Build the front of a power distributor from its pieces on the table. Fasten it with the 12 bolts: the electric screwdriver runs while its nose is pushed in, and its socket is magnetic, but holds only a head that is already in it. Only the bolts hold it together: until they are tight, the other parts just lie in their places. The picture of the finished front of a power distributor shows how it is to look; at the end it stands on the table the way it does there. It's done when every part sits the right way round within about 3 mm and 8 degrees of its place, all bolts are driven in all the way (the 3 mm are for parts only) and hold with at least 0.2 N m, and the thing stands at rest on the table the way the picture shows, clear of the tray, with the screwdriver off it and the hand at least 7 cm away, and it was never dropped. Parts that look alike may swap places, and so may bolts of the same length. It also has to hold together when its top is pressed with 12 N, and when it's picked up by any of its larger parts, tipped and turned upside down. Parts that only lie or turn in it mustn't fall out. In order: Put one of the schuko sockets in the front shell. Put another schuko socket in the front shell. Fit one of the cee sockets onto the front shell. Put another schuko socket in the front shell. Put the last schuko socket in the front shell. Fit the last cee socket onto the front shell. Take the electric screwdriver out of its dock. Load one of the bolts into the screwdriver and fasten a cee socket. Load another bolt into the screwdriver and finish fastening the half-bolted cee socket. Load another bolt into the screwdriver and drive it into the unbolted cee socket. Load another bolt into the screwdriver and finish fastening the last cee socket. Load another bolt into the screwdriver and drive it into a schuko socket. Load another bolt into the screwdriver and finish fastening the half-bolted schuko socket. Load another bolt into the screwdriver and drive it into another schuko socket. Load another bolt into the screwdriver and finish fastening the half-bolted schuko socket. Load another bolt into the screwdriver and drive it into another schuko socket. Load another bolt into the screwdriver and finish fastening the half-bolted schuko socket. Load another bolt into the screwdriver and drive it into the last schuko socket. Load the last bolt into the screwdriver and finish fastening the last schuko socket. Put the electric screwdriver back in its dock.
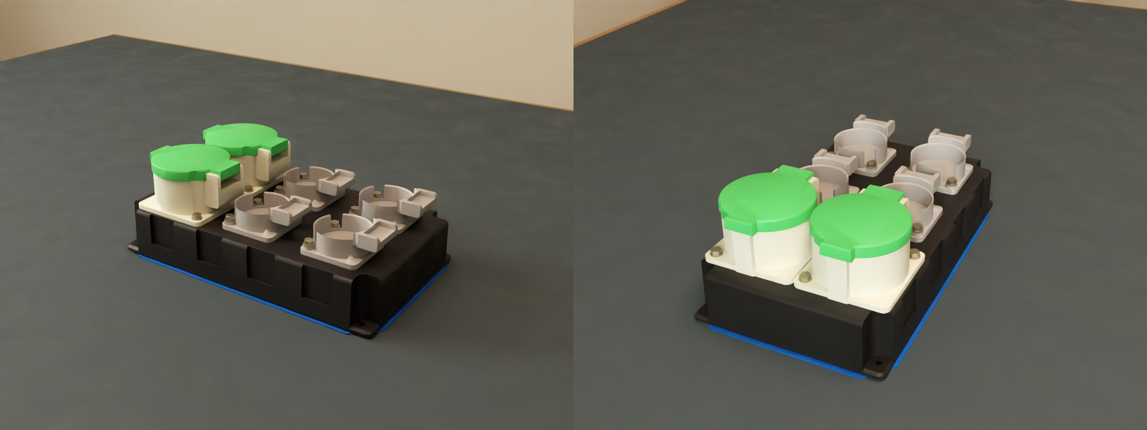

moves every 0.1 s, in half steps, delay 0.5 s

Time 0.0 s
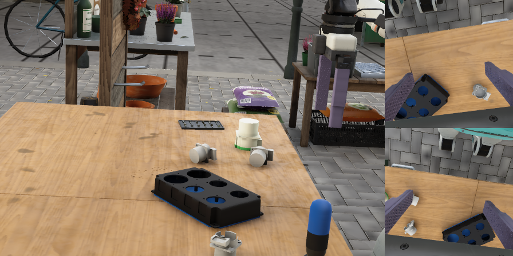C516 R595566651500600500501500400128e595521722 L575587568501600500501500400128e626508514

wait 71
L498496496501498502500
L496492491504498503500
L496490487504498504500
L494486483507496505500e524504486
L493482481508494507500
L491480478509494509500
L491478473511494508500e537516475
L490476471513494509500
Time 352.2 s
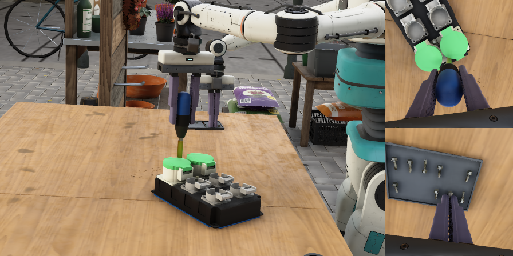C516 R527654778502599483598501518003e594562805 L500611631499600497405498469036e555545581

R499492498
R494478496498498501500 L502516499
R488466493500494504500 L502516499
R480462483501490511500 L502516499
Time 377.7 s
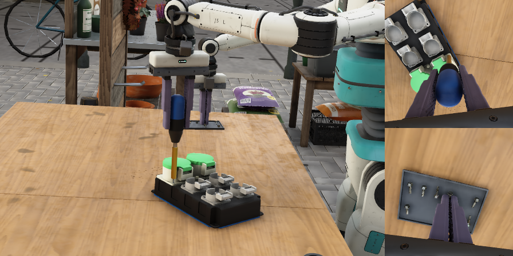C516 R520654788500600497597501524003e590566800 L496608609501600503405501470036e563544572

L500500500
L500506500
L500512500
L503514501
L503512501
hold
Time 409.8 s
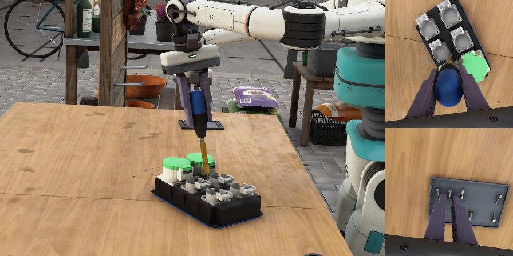C516 R508651786499600496599501512011e581565792 L510607618521598497407519469036e558542577

hold
L500504500501500506500
L513502498503500514500e529492463
R500504500e498496501 L525500497504500522500
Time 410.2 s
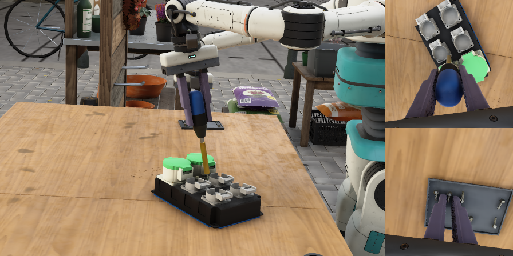C516 R508654786500600496599501514011e580566790 L510607618521598496407519469036e558542577

L532496497504500527500
L532496497504500522500
L520498499504500512500
L506498499502500504500
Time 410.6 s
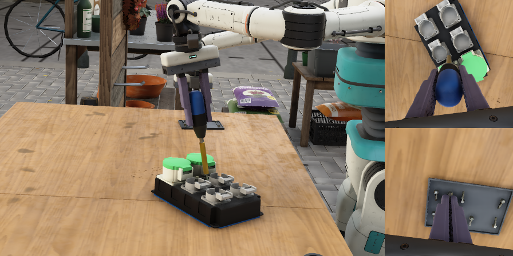C516 R508654786500600497599501514002e580566790 L510607618518598496406517469036e558542577

hold
hold
hold
hold
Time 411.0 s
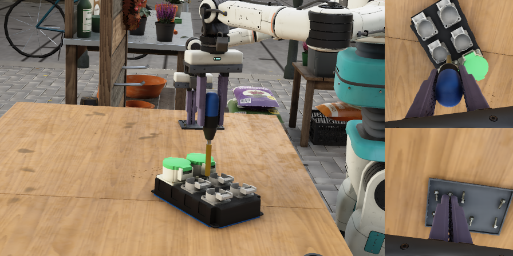C516 R508654786499600497599501514003e580566790 L517607617501600499405500470036e569540565

L499500503
L501508502
L500514500
L502518499
L502520499
hold
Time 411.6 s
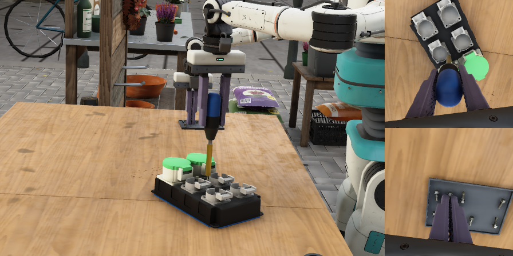C516 R508654786500600497599501514003e580566790 L517607617500600500405500470036e571540564

hold
hold
hold
L501516497e501524502
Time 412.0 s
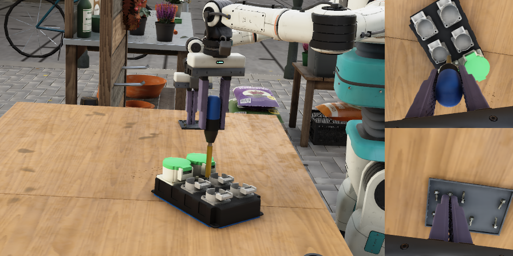C516 R508654786499600496599501514003e580566790 L517609617500600500405500470036e571541564

L502514499
L502506499
L502498499
L500494500
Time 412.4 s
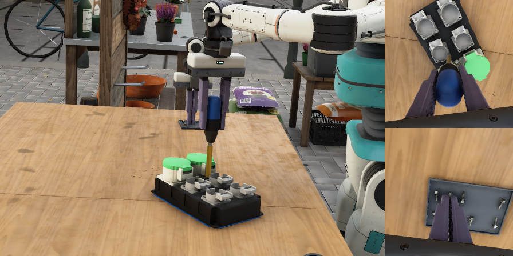C516 R508654786499600497599501514003e580566790 L517609617500600500405500469036e571541564

L500486500
L496480502498500496500
L495474503499500494500
L484482504498500487500
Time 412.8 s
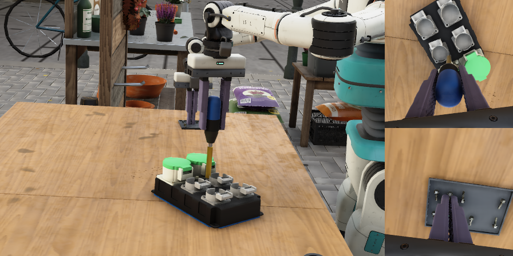C516 R508654786499600496599501514003e580566790 L518609618500600500405500470036e571544564

L471494501497500479500
L468498503495500476500
L470498502497500479500
L480498501498500487500
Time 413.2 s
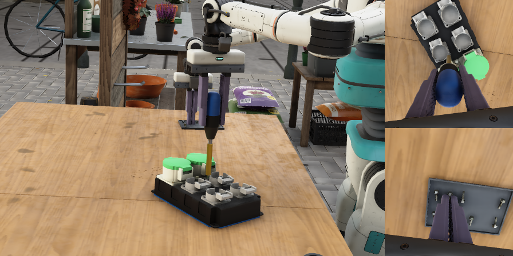C516 R508654786500600497599501514003e580566790 L517606618501600499405501470036e570543564

hold
hold
hold
hold
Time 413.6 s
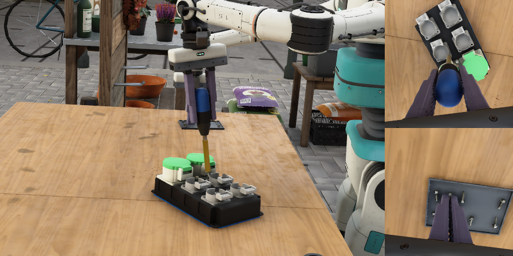C516 R508654786500600497599501514003e580566790 L512605618517598497406516469036e562543573

hold
hold
hold
hold
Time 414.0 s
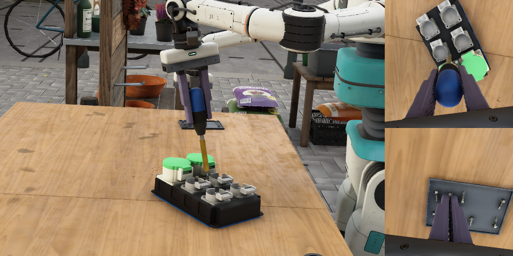C516 R508654786500600497599501514003e580566790 L510605618521598497407519469036e558543577

hold
hold
hold
hold
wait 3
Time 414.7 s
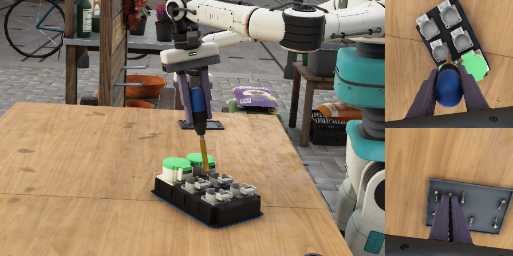C516 R508654786500600497599501514003e580566790 L510605618521598497407519469036e558543577

hold
hold
hold
hold
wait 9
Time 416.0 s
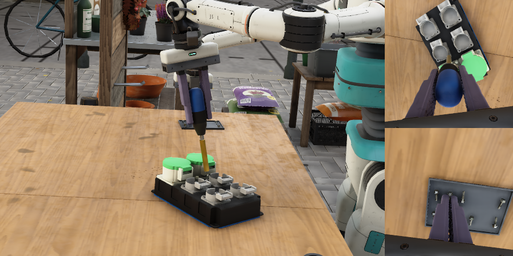C516 R508654786500600497599501514003e580566790 L510605618521598497407519469036e558543577

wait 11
L500502504499500498500
L502506508
L503506505
L502504504
L501504502
hold
